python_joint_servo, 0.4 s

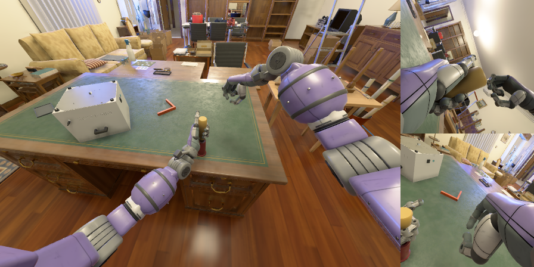R joints 92 20 -41 72 66 -72 -7, 655 -43 248, 0 21 -98, 74 65 14, 2, tips 18 35 106, 18 59 108, 6 43 74, -10 40 66. L joints 43 16 -36 83 34 23 87, 587 8 185, 38 -85 37, -90 -43 -6, 0, tips 66 -95 79, 21 -32 76, 5 -28 62, -11 -27 53. Torso joints 419. Base. Head 7 45. Camera 171 11 542, 70 9 -71, 13 -99 0
right.servo_j([1.603, 0.355, -0.711, 1.249, 1.153, -1.258, -0.114])
right.gripper.move(0.002)
right.move_thumb(0.018, 0.035, 0.106)
right.move_index(0.018, 0.059, 0.108)
right.move_middle(0.006, 0.043, 0.074)
right.move_ring(-0.010, 0.040, 0.066)
left.servo_j([0.746, 0.283, -0.622, 1.446, 0.602, 0.405, 1.527])
left.gripper.move(0.000)
left.move_thumb(0.066, -0.095, 0.079)
left.move_index(0.021, -0.032, 0.076)
left.move_middle(0.005, -0.028, 0.062)
left.move_ring(-0.011, -0.027, 0.053)
torso.move(0.419)
base.move(0.000, 0.000, 0.000)
head.move(0.131, 0.790)

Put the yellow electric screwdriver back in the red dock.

right.servo_j([1.603, 0.355, -0.711, 1.250, 1.153, -1.259, -0.113])
right.move_index(0.018, 0.059, 0.107)
right.move_ring(-0.010, 0.040, 0.065)
left.servo_j([0.742, 0.285, -0.617, 1.458, 0.605, 0.394, 1.523])
left.move_thumb(0.064, -0.095, 0.080)
left.move_index(0.021, -0.032, 0.073)
left.move_middle(0.005, -0.029, 0.061)
left.move_ring(-0.011, -0.029, 0.051)
